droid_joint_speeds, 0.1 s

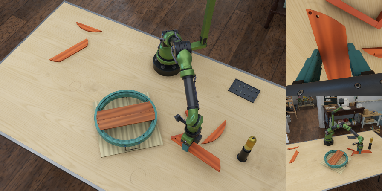R joints 9 48 2 69 -22 74 -64, 535 -77 69, 1 0 -100, -59 81 0, 52. Camera 1132 -463 1468, -54 15 -83, 28 96 -1

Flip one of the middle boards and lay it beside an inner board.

[0.43, -0.49, 0.13, 0.64, -0.01, -0.16, -0.81, 0.59]
